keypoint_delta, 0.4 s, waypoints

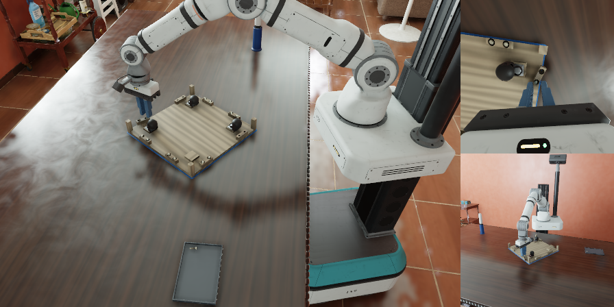R -283 731 987, -1 100 0, -87 0 49, 16. Base. Camera 776, 0 68 73, 100 0 0

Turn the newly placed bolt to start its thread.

R501501496494501503505501497 B501500500
